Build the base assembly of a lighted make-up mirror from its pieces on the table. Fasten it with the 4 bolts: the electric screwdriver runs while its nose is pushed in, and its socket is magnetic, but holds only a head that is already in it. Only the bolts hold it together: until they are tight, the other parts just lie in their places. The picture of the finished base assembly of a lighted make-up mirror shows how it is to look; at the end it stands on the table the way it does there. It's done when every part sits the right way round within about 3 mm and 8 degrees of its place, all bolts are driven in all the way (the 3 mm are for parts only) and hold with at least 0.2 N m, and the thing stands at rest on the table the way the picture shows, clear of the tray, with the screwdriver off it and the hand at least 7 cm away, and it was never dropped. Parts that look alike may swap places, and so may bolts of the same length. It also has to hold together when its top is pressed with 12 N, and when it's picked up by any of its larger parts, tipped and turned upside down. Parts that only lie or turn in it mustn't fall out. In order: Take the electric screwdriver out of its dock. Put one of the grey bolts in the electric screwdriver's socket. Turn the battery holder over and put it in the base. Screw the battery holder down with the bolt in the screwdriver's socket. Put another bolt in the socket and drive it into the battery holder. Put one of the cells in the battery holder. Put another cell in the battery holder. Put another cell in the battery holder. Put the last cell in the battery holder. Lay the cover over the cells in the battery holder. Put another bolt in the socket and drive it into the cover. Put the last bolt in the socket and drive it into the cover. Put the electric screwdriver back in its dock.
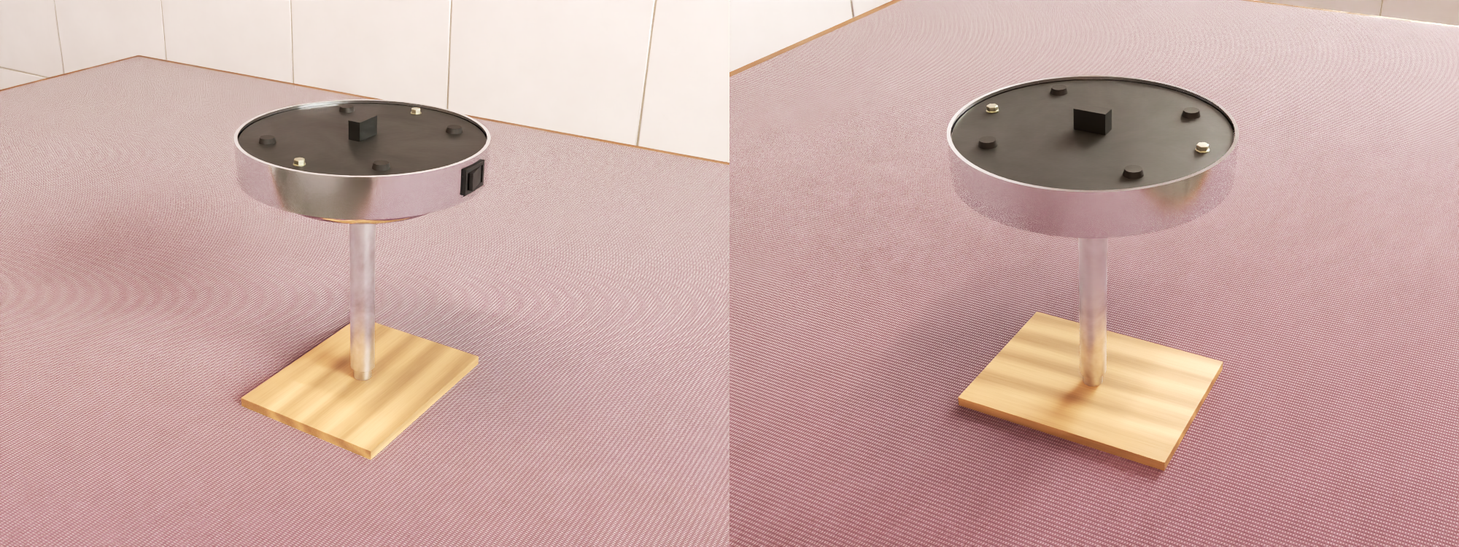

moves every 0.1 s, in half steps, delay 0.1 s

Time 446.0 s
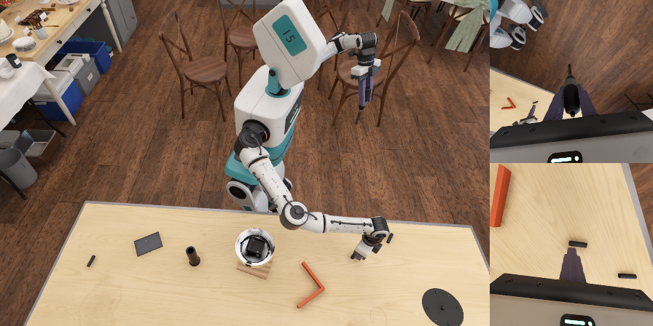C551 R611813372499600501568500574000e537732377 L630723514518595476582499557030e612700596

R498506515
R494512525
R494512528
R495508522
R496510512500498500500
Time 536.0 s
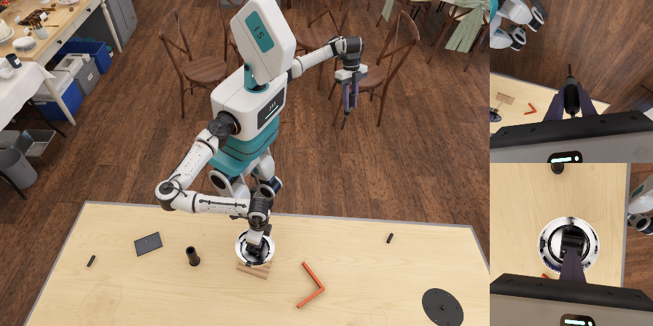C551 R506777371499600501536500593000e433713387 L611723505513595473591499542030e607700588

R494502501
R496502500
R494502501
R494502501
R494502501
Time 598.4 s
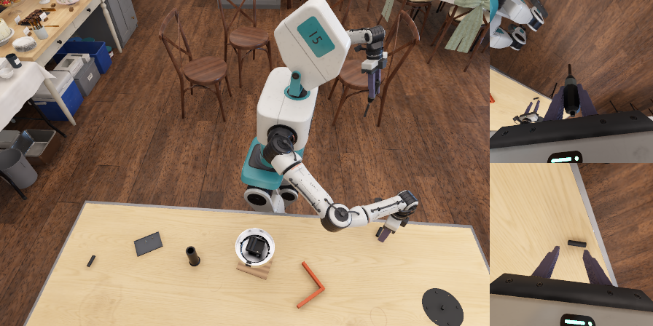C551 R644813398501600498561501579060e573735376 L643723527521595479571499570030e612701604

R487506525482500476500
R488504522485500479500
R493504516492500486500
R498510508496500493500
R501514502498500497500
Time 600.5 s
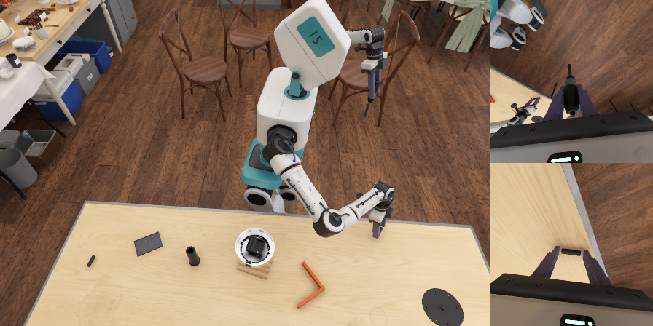C551 R642817404520597485561500579060e567738372 L643723527522595479571499570030e612701604

hold
R500500500500500500497
hold
R500500500500500500497
hold
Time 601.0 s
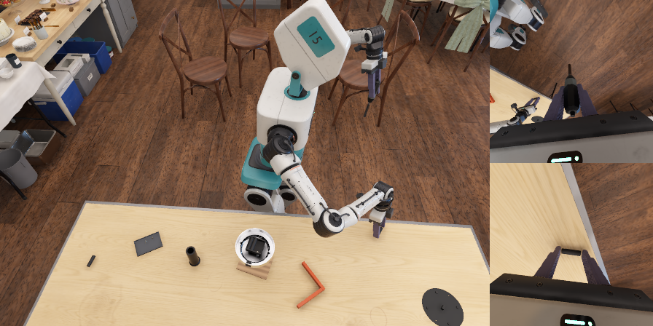C551 R642817404520597485561500579054e567738372 L643723527522595479571499570030e612701604

R500500500500500500497
hold
R500500500500500500497
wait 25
R500494500
R499480498
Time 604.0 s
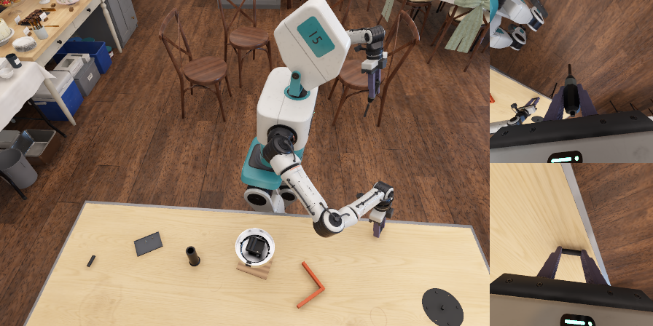C551 R642817404519597485561500579048e567738372 L643723527522595479571499570030e612701604

R499468498
R497472499
R497480499
hold
hold
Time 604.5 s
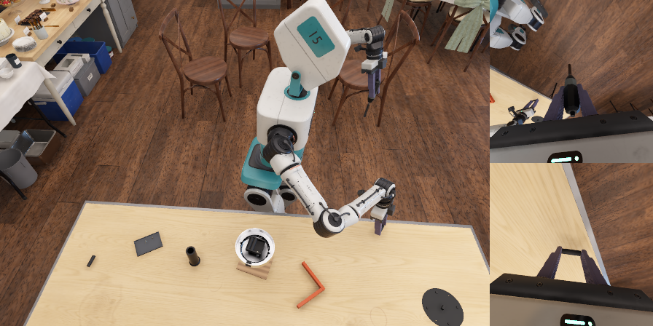C551 R642810404520597485561500579048e566736371 L643723527522595479571499570030e612701604

hold
hold
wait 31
R490490492501496502500
R476476480502490503500
R458460467503484505500e455466462
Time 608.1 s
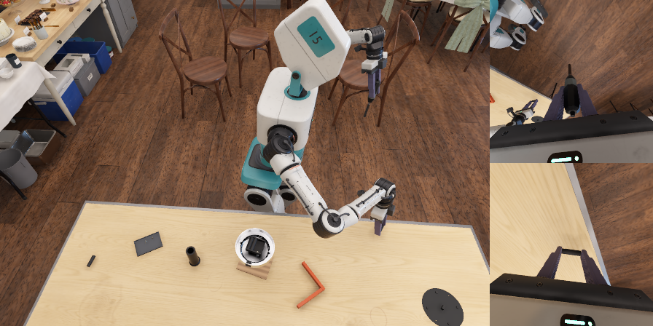C551 R640809402519597486559500581048e565735370 L643723527521595479571499570030e612701604

R442448456505478508500
R436440450506476510500
R438438449506476510500
R438440446505474511500
R438440446504474510500
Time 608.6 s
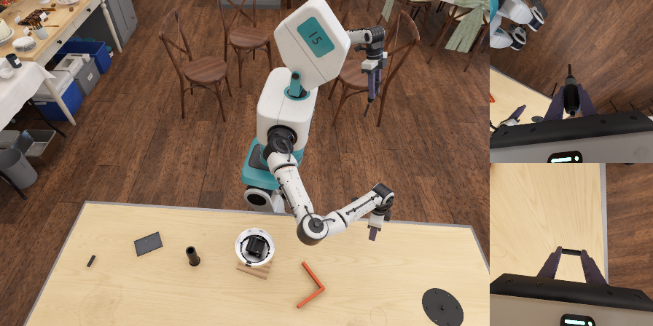C551 R624794390514599494541500591048e549725360 L643723527521595479571499570030e612701604

R432440448504476510500
R429440450503476512500
R429440450503474512500
R433440450502476511500
R440444453500478512500
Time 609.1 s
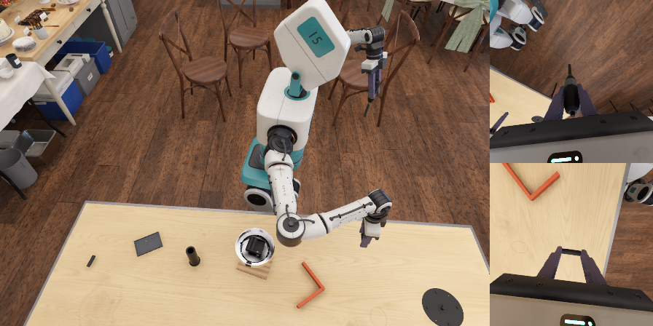C551 R606777376506600500518499598048e531717355 L643723527521595479571499570030e612701604

R450452458499480510500
R462464465500484507500
R471474476501490506500
R483486484500494504500
R494494494
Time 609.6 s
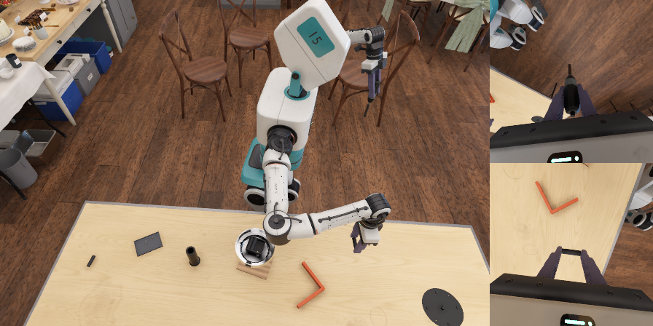C551 R594767366499600501503499600048e521713355 L643723527522595479571499570030e612701604

hold
R500500500498502501500
hold
hold
hold
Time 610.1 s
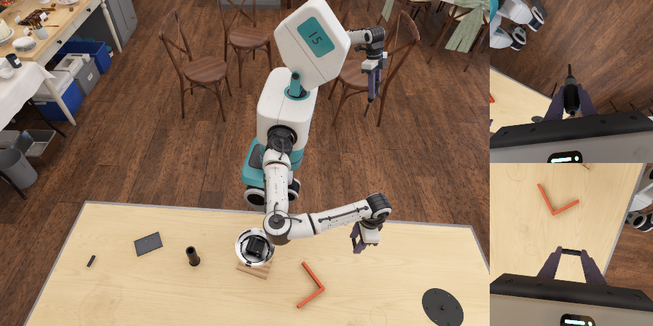C551 R594766366498600500503500600048e521713355 L643723527522595479571499570030e612701604

hold
B498500497
R491500496 L502498492500502500500 B489500487
R471500487500506500500 L506498475500506500500 B476501471
R447498476502512499500 L504496457500510500500 B463502455
R436498474501512497500 L502494447501512497500 B453502442
R440498479499510498500 L502496450501512497500 B447502435
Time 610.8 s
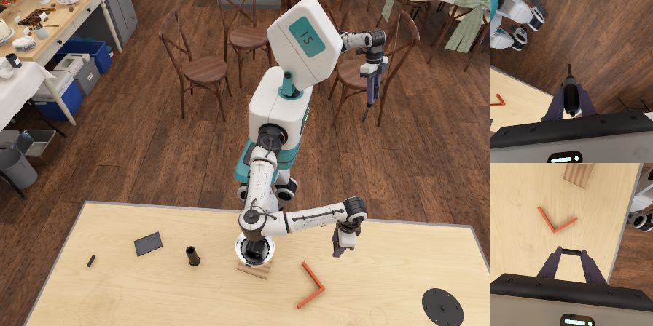C551 R569766362498600501516500599048e495712361 L638723516518596477579500561030e616700596

R455498488500508500500 L498498463499508498500 B446503434
R477498498 L499498484 B450503438
R502500503 L503500505 B457503447
R525502503500496500500 L505500520500496500500 B467502459
R547500504501492502500 L508500535501492502500 B480501475
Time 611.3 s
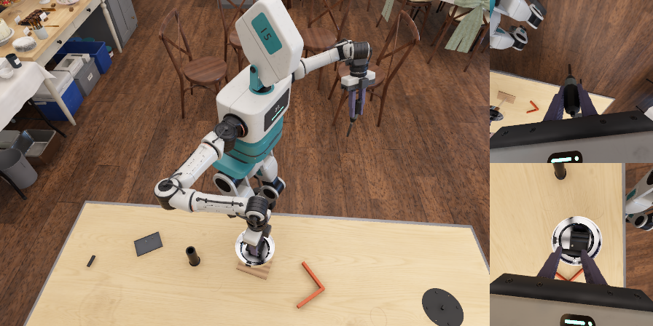C551 R501766366499600501543500590048e431709388 L612723493512595472594499535030e614700577

R561500504499490503500 L511500548499490503500
R566502504499488503500 L513502551498488501500
R553500502500490500500 L509502541500490500500
R527498502500494500500 L500498523
R507500500
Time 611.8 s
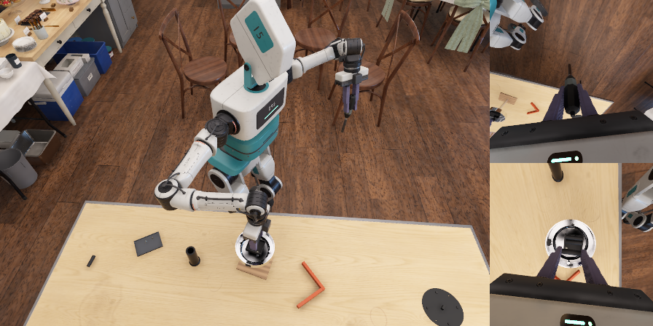C551 R506766370498600501539500592048e434713387 L610724502513595472592500540030e609702586

L498498501500498500500
R503500501
L501498502
hold
hold
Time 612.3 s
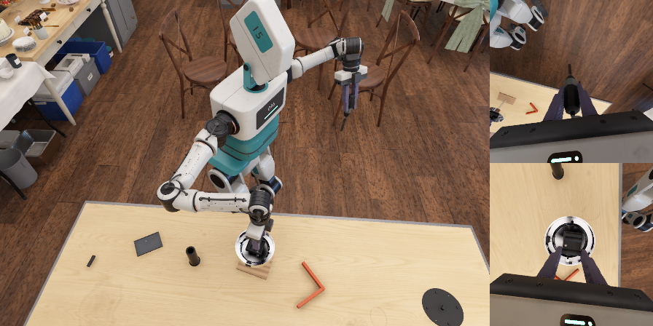C551 R507766370498600501538500592048e436713386 L610723503513595473591499541030e609702586

hold
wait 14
R507504500500498500500
R515510498
R512520497500498500500
R503528498
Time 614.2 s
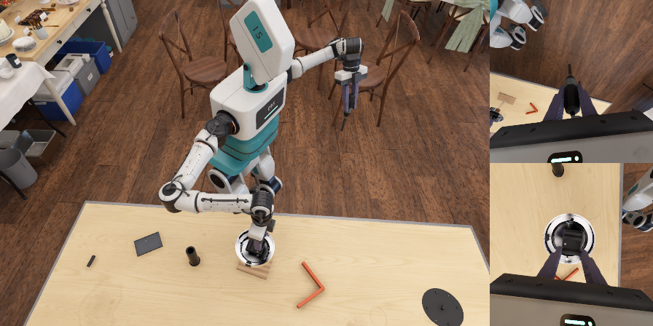C551 R509768370499600501537500593048e437714385 L610723503513595473591499541030e609702586

R497528499
R497522499
R499512498
hold
hold
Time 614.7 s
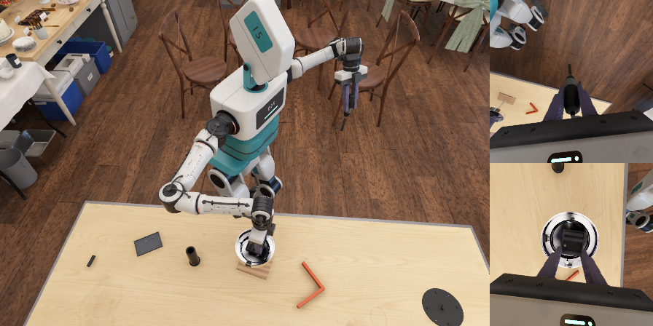C551 R509773370498600501537500593048e437714385 L610723503513595473591499541030e609702586

hold
R500500500
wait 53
R498504501500498500500
R499506503
R499506503
R500504500
R500504500
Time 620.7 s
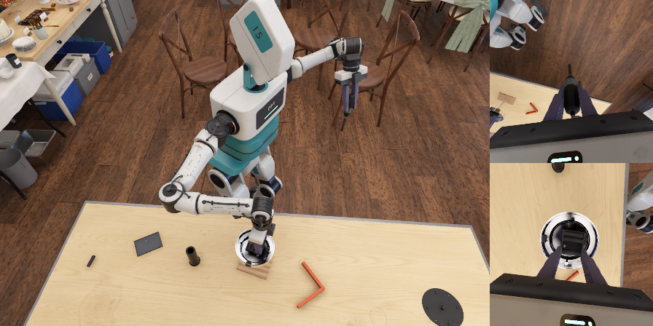C551 R509774370498600501536500593048e436715386 L610723503513595473591499541030e609702586

R501504502
hold
hold
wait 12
R499502503
R499504503
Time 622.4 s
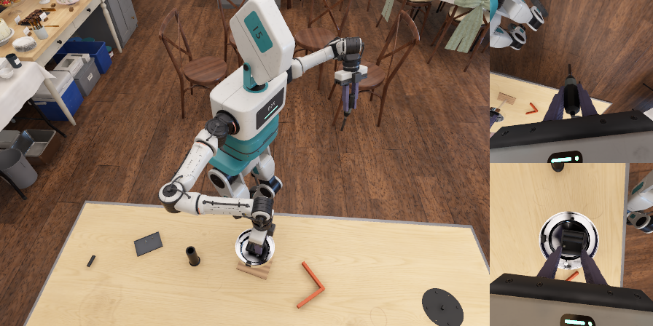C551 R509775370499600501536500593048e436715386 L610723503513595473591499541030e609702586

R500506500
R500506500
R500506500
R498506501
R499506503
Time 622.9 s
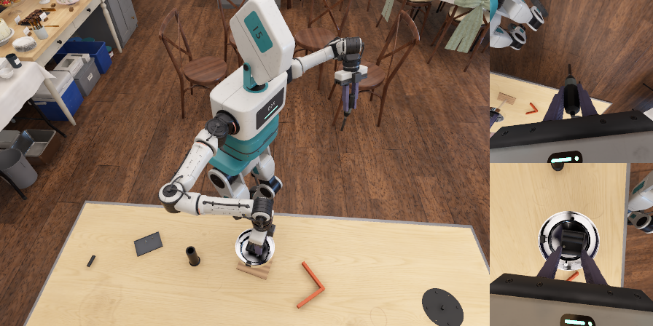C551 R509776370499600501536500593048e436715386 L610723503513595473591499541030e609702586

R501504502
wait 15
R501504502500500500508
hold
hold
hold
hold
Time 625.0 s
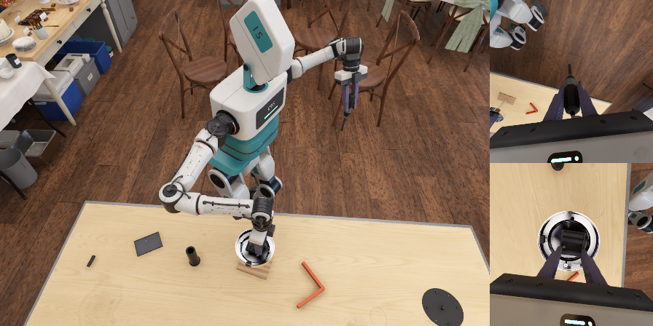C551 R509777370499600500536500593054e436715386 L610723504513595473591499541030e609702586

hold
R500498500
R499484498
R499470498
R499462498
R498460497
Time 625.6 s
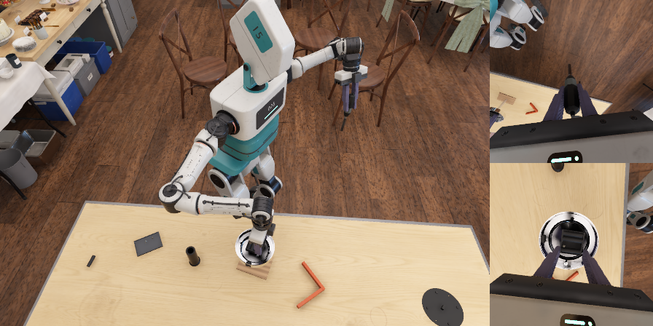C551 R509774370499600501536500593056e436715386 L610723503513595473591499541030e609702586

R498468497
R499478498
R500488500
hold
hold
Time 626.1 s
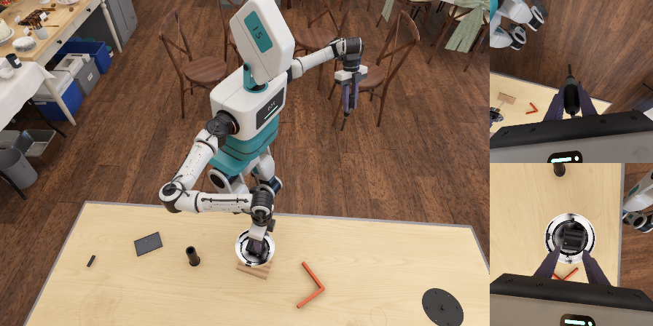C551 R509766370499600500536500593056e437714385 L610723503513595473591499541030e609702586

hold
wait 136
R497502499499500498500
R484506505495498484500
R469508510490498469500
R456506513485500460500
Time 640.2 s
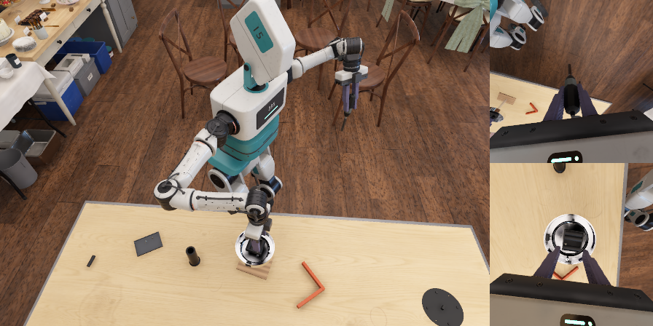C551 R507768370506600498535500594056e433713387 L610724503513595473591500541030e609702586

R456506516485500457500
R465504515488498465500e401466602
R474502511491500475500
R487502506496500486500
hold
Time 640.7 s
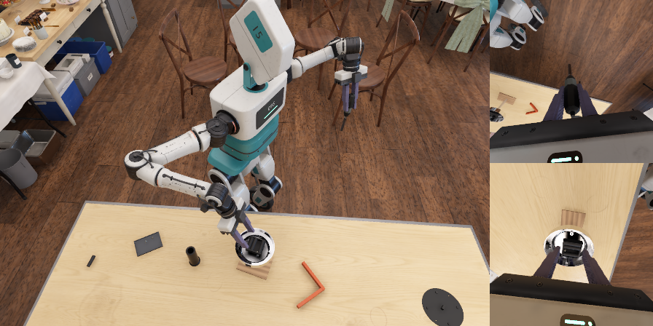C551 R497769374536592486535500594056e405703412 L610723504513595472591499541030e609702587

hold
hold
hold
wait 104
R499500498
R500500496502502499500
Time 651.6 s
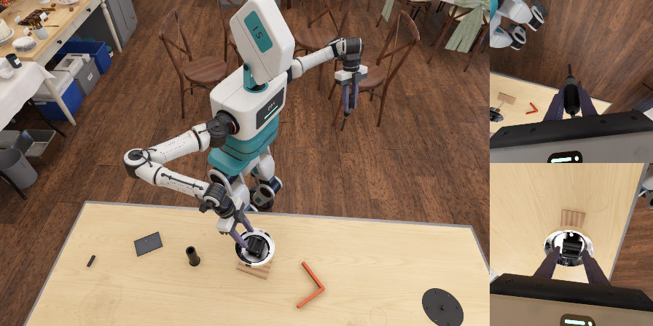C551 R497769374537592486535500594056e403703413 L610723503513595473591499541030e609702587

R499500487504510500500
R495502473507518500500e507512489
R494504459512528500500e512520481
R492504446514538500500e516524473
R491504437517546501500e524524466
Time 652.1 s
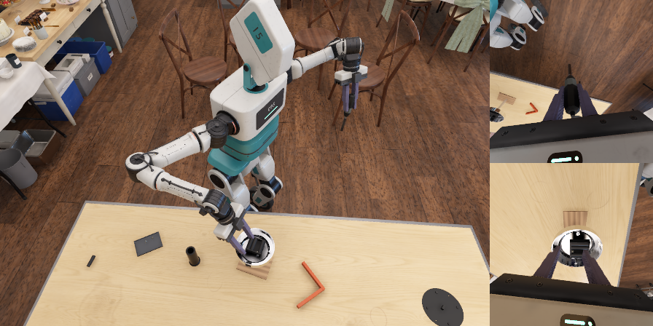C551 R496769367535593487550493586056e405705411 L610723503513595472591499541030e609702586

R490506431520552502500
R488504427521558503500e536522459
R485500427522564505500
R484494425523568507500
R483488428523570507500
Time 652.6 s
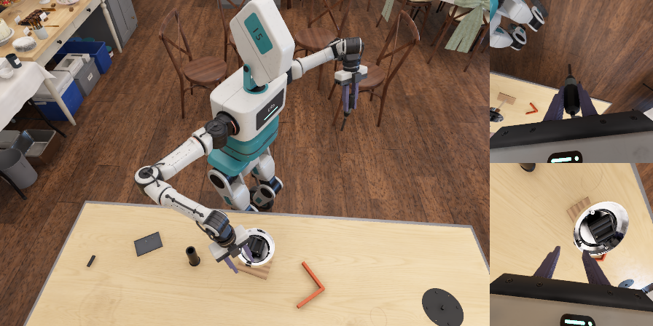C551 R493770347526596490588481545056e414711400 L610723503513595473591499541030e609702586

R482482433520572509500
R479472440519572512500e557490462
R478462445517572513500e554478466
R476454454513570513500e551470473 Le500500500
R474450462510566513500e546470479
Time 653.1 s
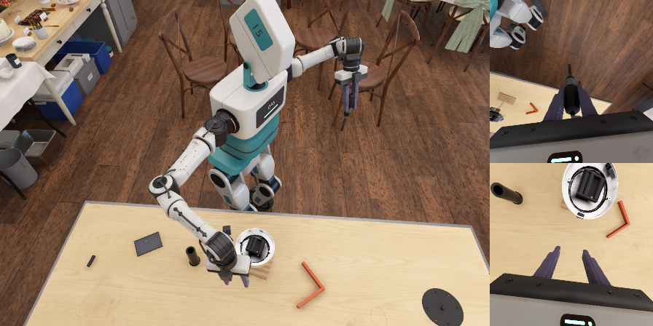C551 R488762330512599497596488476056e429709389 L610723503513595473591499541030e609700587

R475446468506560510500e540468485
R476450477505554508500
R479452485504546507500e531472493
R484460489504536507500 Le498506497
R485460491501530506500e521474499
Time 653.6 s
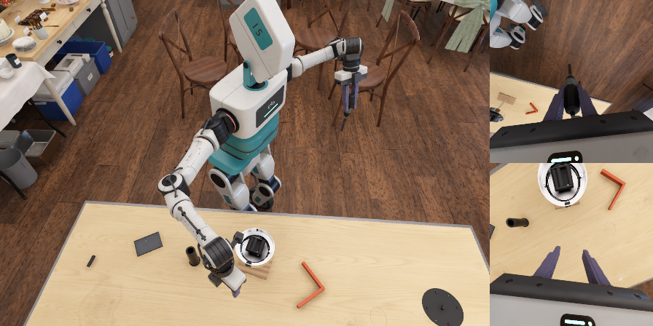C551 R482750323503600501573498432056e440702385 L610724503513595473591499541030e609702586

R491474496499518503500
hold
hold
hold
R500500500
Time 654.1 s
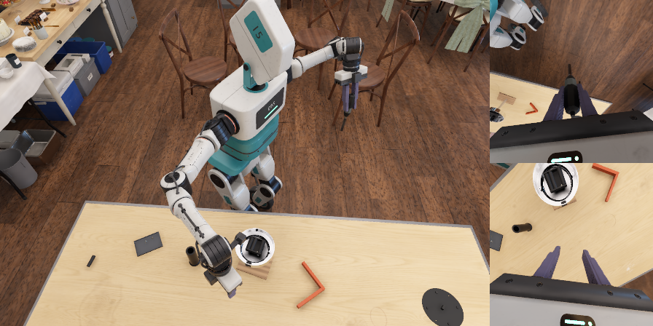C551 R481745322501600501564500423056e442698384 L610723503513595473591499541030e608701587

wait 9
B500500499
R496500500 L498498497 B500500495
R482500502500502500500 L498498489500502500500 B500500487
R466500502500506500500 L497498480500506500500 B500500477
R453500503500508500500 L496498472500508500500 B500500469
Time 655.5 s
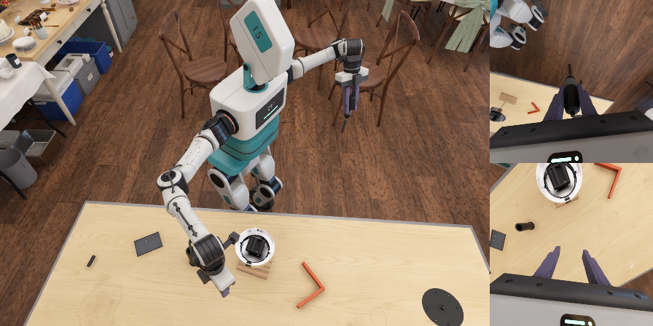C551 R473745323501600500562500421056e439699386 L610723499512595472593500537030e610701584

R452500506500508500500 L495498470500508500500 B500500461
R453500508500506500500 L495498473500506500500 B500500454
R454500510500506500500 L493498474499506498500 B500500447
R458500512500506500500 L491498475499506498500 B500500441
R462500514502506499500 L491498478500506500500 B500500436
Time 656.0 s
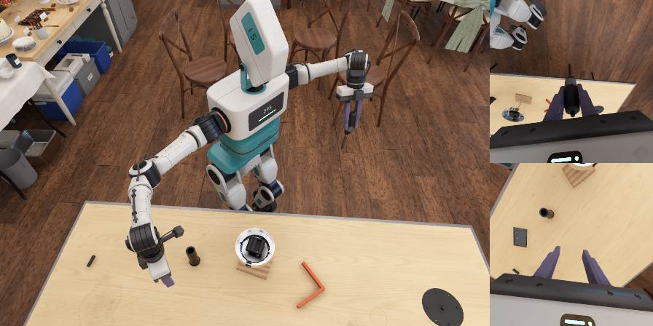C551 R429745333501600500541499409056e412703400 L603723472505595470599499514030e621700557

R466500514503506501500 L490498480500506500500 B500500431
R471500514501506502500 L491498482 B500500426
R473500514 L490498485500504500500 B500500423
R479500515500504500500 L490498487500504500500 B500500421
R484500512 L492498491 B500500419
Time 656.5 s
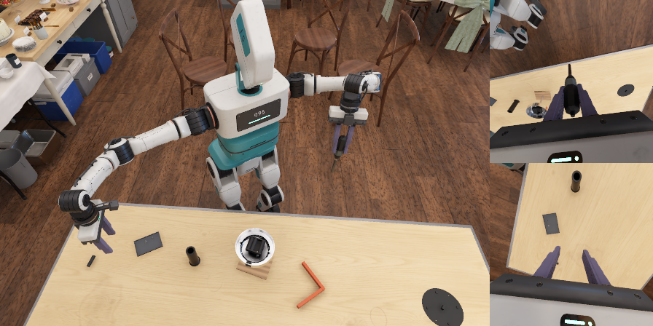C551 R374745363501600500510500400056e382706429 L584723439495595471598500481030e628699516

R489500509500502500500 L495498496497502499500 B500500418
R494500506 L496498498 B500500419
R499500503 L500498500 B500500420
R502500496 L504498502 B500500422
R505500492 L505498504 B500500425
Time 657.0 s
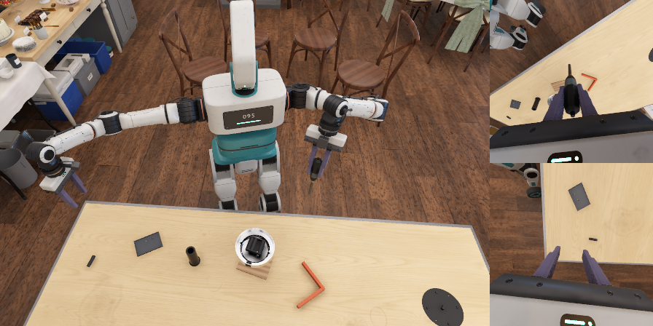C551 R333745409501600499477500403056e361707469 L556723413486595473587499451030e621699473

R509500488501498502500 L506498506500498500500 B500500429
R510500482501496502500 L511498507500496500500 B500500434
R511500476500496500500 L516498507500496500500 B500500440
R512500474500496500500 L517498508500496500500 B500500446
R513500471500494500500 L520498509500494500500 B500500452
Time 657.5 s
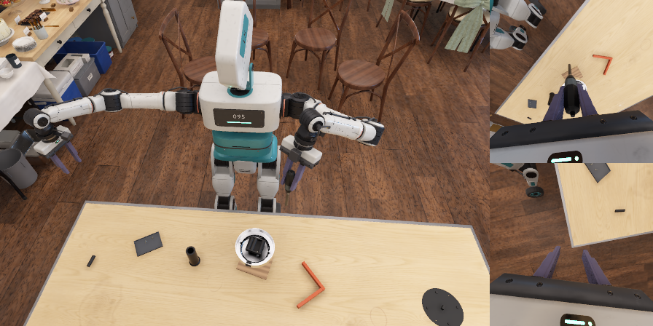C551 R314745447501600499456500410056e354705503 L532723402480595477574499432030e608700443

R514500465500494500500 L521498508500494500500 B500500459
R513498461500494500500 L523498507500494500500 B500500467
R513498457500494500500 L528498506500494500500 B500500475
R514500454500494500500 L529498508500494500500 B500500484
R515500453500492500500 L530500510502492499500 B500500493
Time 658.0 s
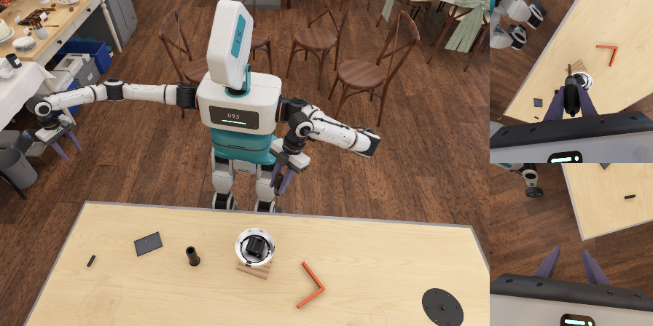C551 R309745461501600499449500414056e354702517 L523723399478595478569499427030e601701430

R514500454500492500500e503480470 L530500510502492499500 B506500498
R512500462500494500500 L526498507500494500500 B518500500
R507500474500496500500 L514500500 B534500500
R501504483 L504502495 B546500500
R498502489 L500500496503498501500 B553500500
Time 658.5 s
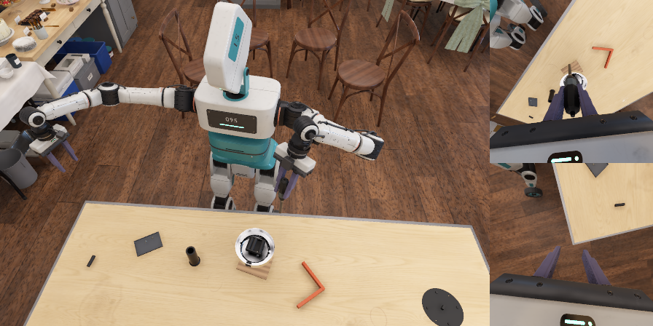C551 R310745443501600499453500411056e353698504 L526723391479595477572499430030e603701426

R501500497 B553500500
B547500499
B535500499
L500496504497500499500 B520500500
R501498502 L504496507 B506500504
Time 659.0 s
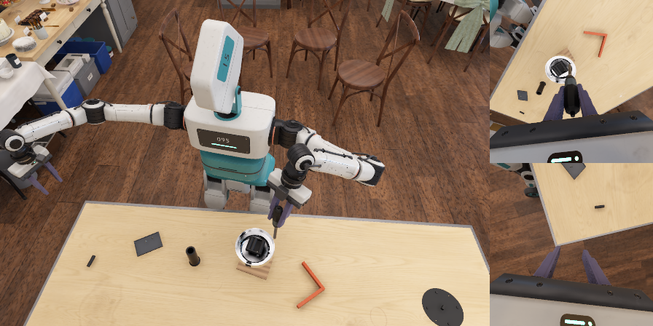C551 R303745418501600500453501412056e347698479 L520724367479595479572500431030e597701401

R507498489498496501500 L512496509498498501500 B499500516
R517498459498492501500 L529496513500494500500 B498500534
R530498427500488500500 L544498515500488500500 B499500550
R537498420501488502500 L549500519501486502500 B500500558
R532498442501490502500 L538500519501490502500 B501500559
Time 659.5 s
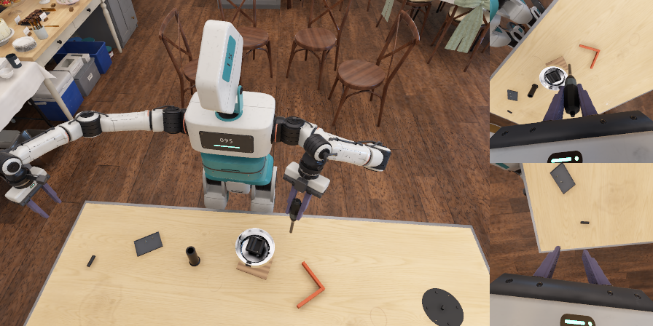C551 R317745387502600500470500405056e349696458 L539723375484595474583499445030e607702415

R515500474 L517498513 B501500552
R493502507500502500500 L494498499501502497500 B500500540
R469502538497508499500 L474498485501506497500 B500500522
R452500563497512499500 L460498473500512500500
R448502568499512498500 L456498471500512500500
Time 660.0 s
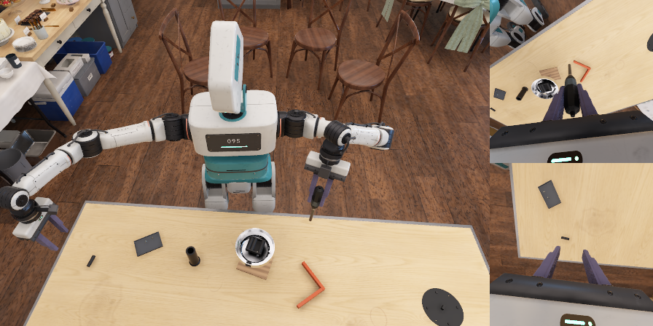C551 R332745364501600500484500401056e356696432 L554723384488595472591499458030e617702439

R462502549500508500500 L467498478500510500500
R482500528500504500500 L484498489
hold
R499498503
R499500503 L497498499
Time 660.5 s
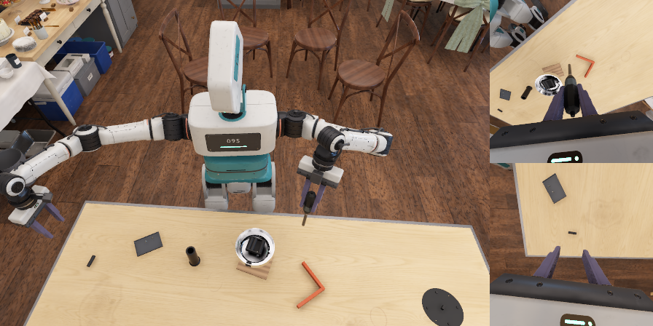C551 R325745373501600499479499402056e351699441 L548723380486595473588500452030e613702431

hold
hold
hold
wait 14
R498506501500500500495
R499526503
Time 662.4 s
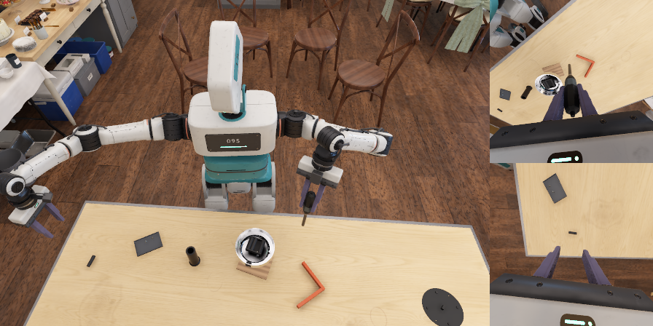C551 R325745374501600499479500402056e351699442 L548723380486595473588500452030e613702431

R498550504500500500487
R495572503
R496586500500502500491
R497594502
R499594503499500498491
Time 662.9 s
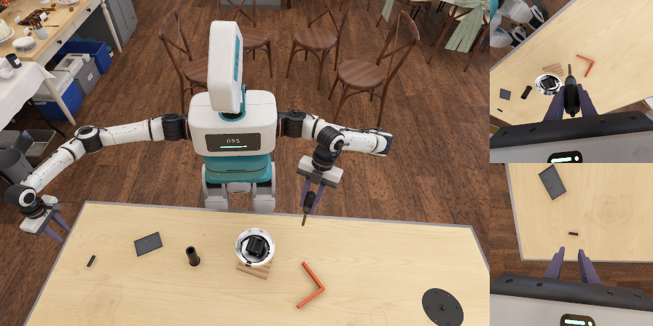C551 R324763374501600500478500403034e350704445 L548723380486595473588500452030e613702431

R496594505
R495592503498500501492
R495592503498502501500
R497590502499502498492
R498590504e504510488
